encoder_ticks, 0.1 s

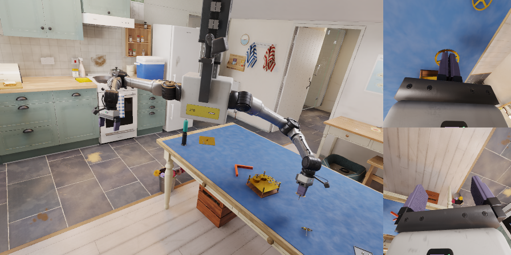R joints 78 102 -83 128 83 -76 37, 330 -499 342, 17 -3 -98, -17 -99 0, 94. L joints -44 58 32 97 73 -65 37, 280 628 132, 24 -9 -97, 73 -63 24, 2. Torso joints 592. Base. Camera 1403 170 884, -91 -16 -39, -21 97 10
2934,3206,1103,3500,2989,1178,2468,94,1550,2710,2413,3155,2884,1303,2472,2,592,0,0,2048

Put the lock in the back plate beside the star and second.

2934,3206,1103,3500,2989,1178,2468,94,1536,2768,2404,3173,2858,1235,2544,0,592,0,0,2048
